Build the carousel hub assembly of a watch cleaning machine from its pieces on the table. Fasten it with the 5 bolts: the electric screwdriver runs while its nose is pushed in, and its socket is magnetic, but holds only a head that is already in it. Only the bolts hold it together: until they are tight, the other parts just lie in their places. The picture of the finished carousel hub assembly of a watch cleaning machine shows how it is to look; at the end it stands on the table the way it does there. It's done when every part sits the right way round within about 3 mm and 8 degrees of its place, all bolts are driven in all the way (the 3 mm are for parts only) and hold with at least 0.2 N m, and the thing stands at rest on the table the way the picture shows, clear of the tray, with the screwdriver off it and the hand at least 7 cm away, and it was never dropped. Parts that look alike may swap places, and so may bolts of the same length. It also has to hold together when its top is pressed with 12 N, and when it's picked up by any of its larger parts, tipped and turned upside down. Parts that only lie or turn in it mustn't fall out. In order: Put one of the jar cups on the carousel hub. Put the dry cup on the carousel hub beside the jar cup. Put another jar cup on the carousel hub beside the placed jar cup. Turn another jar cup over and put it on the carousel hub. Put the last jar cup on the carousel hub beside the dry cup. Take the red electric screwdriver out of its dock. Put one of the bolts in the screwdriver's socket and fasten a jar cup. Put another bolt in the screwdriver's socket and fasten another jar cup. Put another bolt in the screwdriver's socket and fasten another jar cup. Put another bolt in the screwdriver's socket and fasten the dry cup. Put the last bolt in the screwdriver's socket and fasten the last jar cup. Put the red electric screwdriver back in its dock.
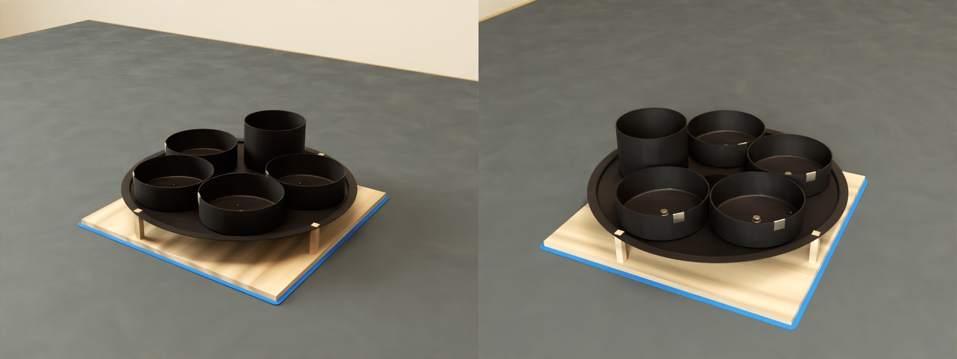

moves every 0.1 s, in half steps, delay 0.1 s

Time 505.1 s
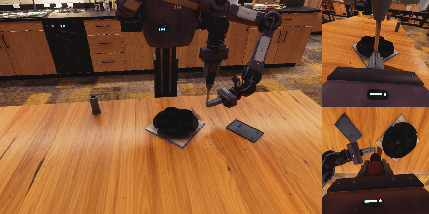C534 R556602461500600501402500480038e485514478 L556640461407526474473500596000e638559530

hold
hold
hold
hold
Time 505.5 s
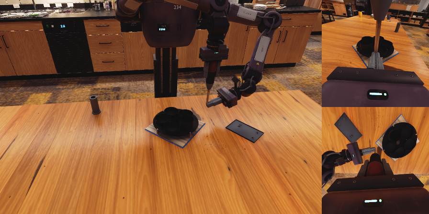C534 R556602461500600501402500480038e485514478 L556640461407526474473500596000e638559530

hold
hold
hold
hold
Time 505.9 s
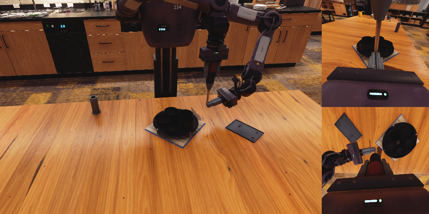C534 R556602461500600501402500480038e485514478 L556640461407526474473500596001e638559530

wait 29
L498500500500500498514
hold
hold
hold
hold
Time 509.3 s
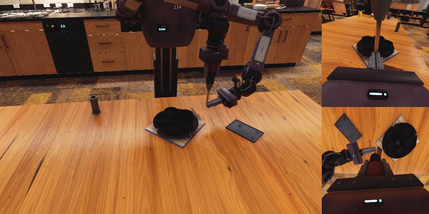C534 R556602461500600500402500480038e485514478 L556640461407527474473500596001e638559529

hold
hold
hold
hold
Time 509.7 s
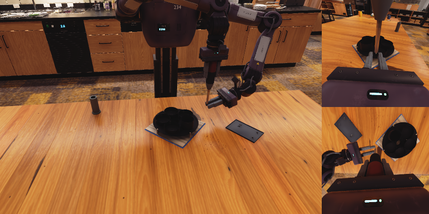C534 R556602461500600501402500480038e485514478 L556640461407527474473500596015e638559529

hold
R494494501 L503496504
R486490500 L515492506502498500500
R469488499 L531488507510496500500
R445492494 L548486509524494500500
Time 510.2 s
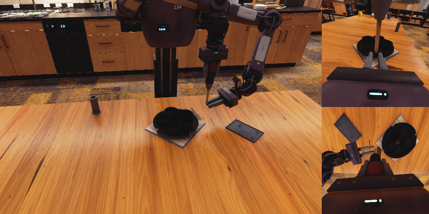C534 R555601461500600501402500480038e484513478 L558640462407527473472500596015e638559531

R422498490 L551490502540488500500
R407504486e423490483 L539496492554482498500
R399506485 L526502488562478497500
R398504483 L522504487564474498500
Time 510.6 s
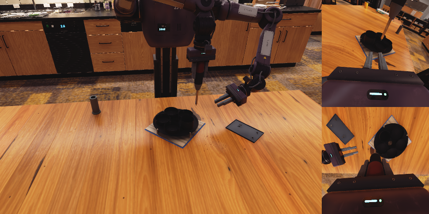C534 R540602458500600500402500480038e469511474 L568638462410535474464472589015e640555536

R402502482 L522506485564470498500
R405502484 L522506485562470497500
R409504486 L522506487562468497500
R417508488e439500509 L524506486562464497500
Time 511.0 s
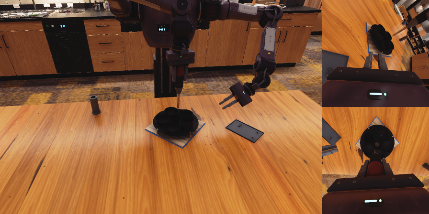C534 R518603454500600501402500480038e449511473 L573640458416548476447436556015e640553536

R436516491 L524504484558462495500
R461528496 L524504486558460495500e497492480
R482538499 L524506486556458496503
R494542499 L524506486554456494500
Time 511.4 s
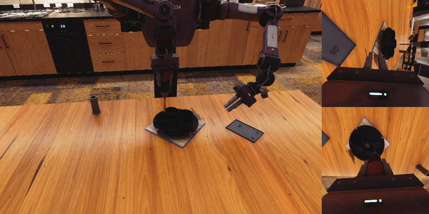C534 R504608452500600501402500480038e438512474 L579641454424561478437423504015e640552534

R496536501 L522506487554454494500
R496520503 L522504487552454494500
R497508505 L522502487550452494496
L522504487547448493500
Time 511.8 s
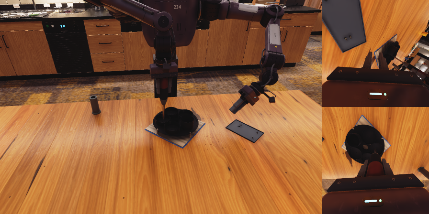C534 R504616451500600501402500480038e438516472 L585643451434572481442434452018e639552531

L524504486545446491500
L524504486545446491506
L524504486543446491500
L524502484539444490500
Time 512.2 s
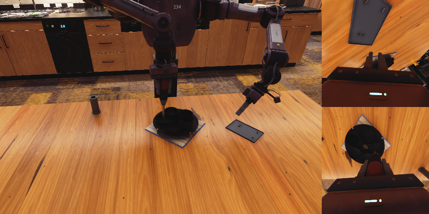C534 R504617451500600501402500480038e438517471 L591644447445582484467461414014e638552526

L524502486537442490500e489496469
L524502486535440489500
L526502486535438489500
L524502486533438489500
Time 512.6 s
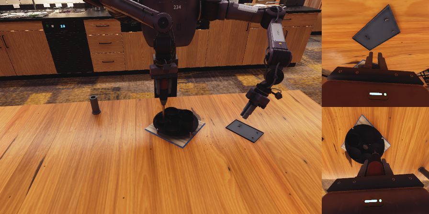C534 R504617451500600501402500480038e438517472 L597645444458590487508490401014e636552521

L525502488528436488500
L525502488526436486500
L523502488524436486500
L522502487522434485500
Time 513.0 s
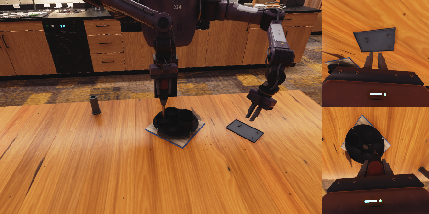C534 R504617451500600501402500480038e438517472 L603646440471595491554509416014e634553515

L525502488520434485500e478500463
L524502486516434485500
L524508486514434484500
L525520488513434482500
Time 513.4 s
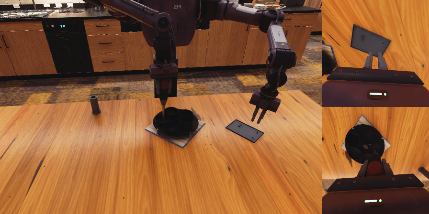C534 R504617451500600501402500480038e439516471 L608647437485599495589511455014e630553509

L523530488510440484500
L517544493506452487500
L512544496502470490500
L504528499499486496500
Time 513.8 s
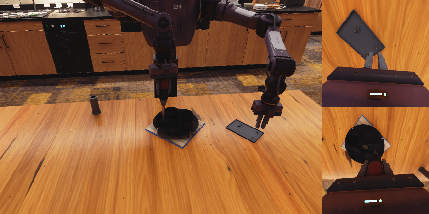C534 R504617451500600501402500480038e439517471 L614655434497600500600503499014e624558503

L498512502
hold
L498498502500500498500
hold
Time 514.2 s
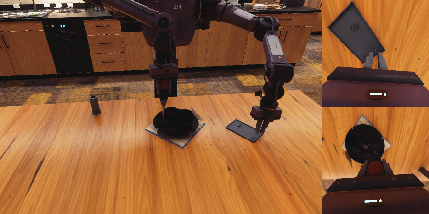C534 R504617451500600501402500480038e439517471 L614659434499600500600501505014e623560502

hold
hold
hold
hold
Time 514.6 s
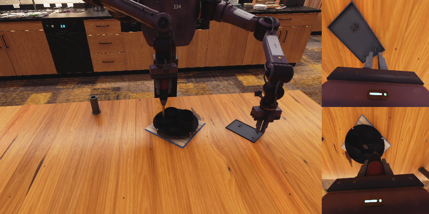C534 R504617451500600501402500480038e439517471 L614659433500600500600500506014e623560501

hold
hold
hold
hold
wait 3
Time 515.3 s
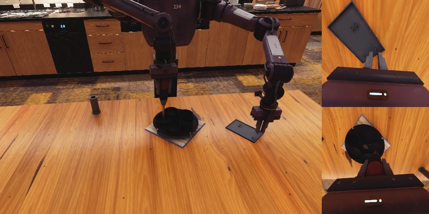C534 R504617451500600501402500480038e439517471 L614659433500600500600500506014e623560501

hold
hold
hold
hold
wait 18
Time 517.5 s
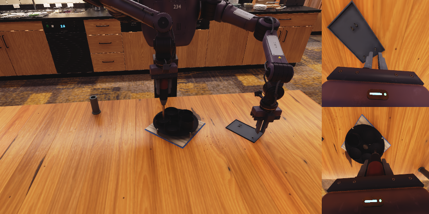C534 R504617451500600501402500480038e439517471 L614659433500600500600500506014e623560501

hold
hold
hold
hold
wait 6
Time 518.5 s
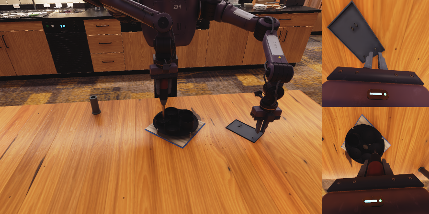C534 R504617451500600501402500480038e439517471 L614659433500600500600500506014e623560501

hold
hold
hold
hold
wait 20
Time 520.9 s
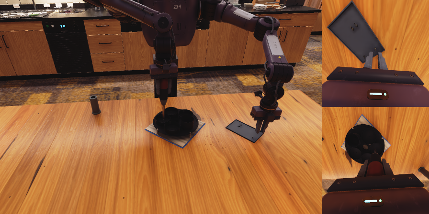C534 R504617451500600501402500480038e439517471 L614659433500600500600500506014e623560501

hold
hold
hold
hold
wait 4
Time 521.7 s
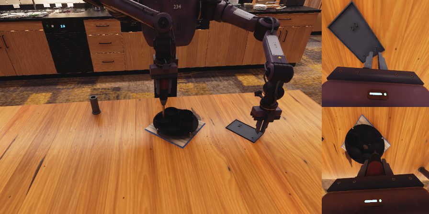C534 R504617451500600501402500480038e439517471 L614659433500600500600500506014e623560501

hold
hold
hold
hold
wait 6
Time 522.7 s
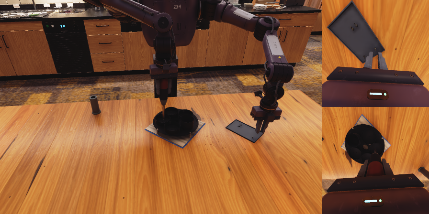C534 R504617451500600501402500480038e439517471 L614659433500600500600500506014e623560501

hold
hold
hold
hold
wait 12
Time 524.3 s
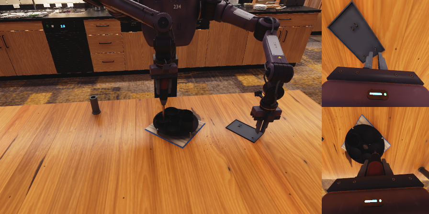C534 R504617451500600501402500480038e439517471 L614659433500600500600500506014e623560501

hold
hold
hold
hold
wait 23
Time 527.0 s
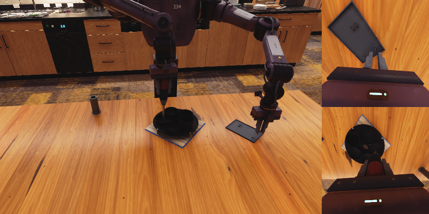C534 R504617451500600501402500480038e439517471 L614659433500600500600500506014e623560501

hold
hold
hold
hold
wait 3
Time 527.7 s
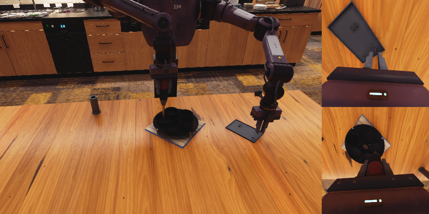C534 R504617451500600501402500480038e439517471 L614659433500600500600500506014e623560501

hold
hold
hold
hold
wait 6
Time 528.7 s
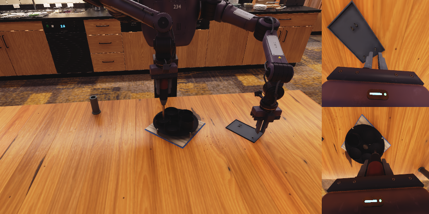C534 R504617451500600501402500480038e439517471 L614659433500600500600500506014e623560501

hold
hold
hold
hold
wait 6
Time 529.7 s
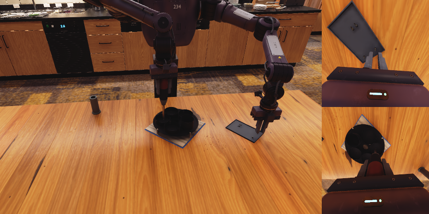C534 R504617451500600501402500480038e439517471 L614659433500600500600500506014e623560501

hold
hold
hold
hold
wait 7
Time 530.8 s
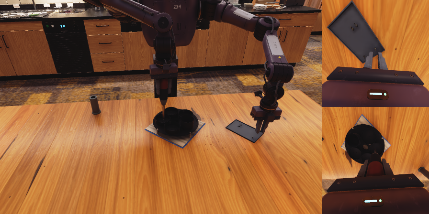C534 R504617451500600501402500480038e439517471 L614659433500600500600500506014e623560501

hold
hold
hold
hold
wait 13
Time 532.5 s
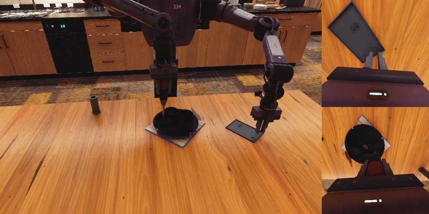C534 R504617451500600501402500480038e439517471 L614659433500600500600500506014e623560501

hold
hold
hold
hold
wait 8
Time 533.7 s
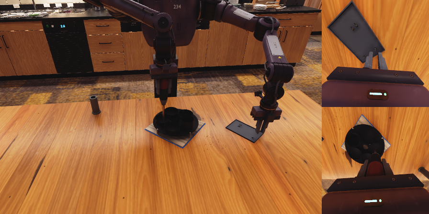C534 R504617451500600501402500480038e439517471 L614659433500600500600500506014e623560501

hold
hold
hold
hold
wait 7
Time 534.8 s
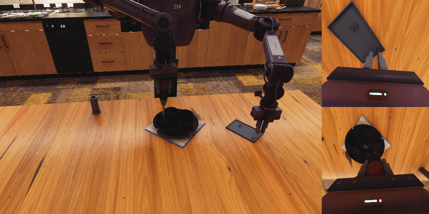C534 R504617451500600501402500480038e439517471 L614659433500600500600500506014e623560501

hold
hold
hold
hold
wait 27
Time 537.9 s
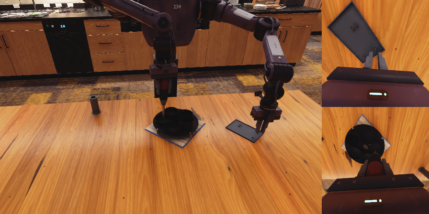C534 R504617451500600501402500480038e439517471 L614659433500600500600500506014e623560501

hold
hold
hold
hold
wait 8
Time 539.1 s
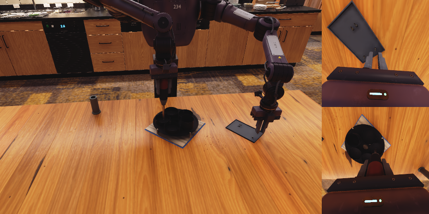C534 R504617451500600501402500480038e439517471 L614659433500600500600500506014e623560501

hold
hold
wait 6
L497498505500500500496
R494500503 L498498510500496500500
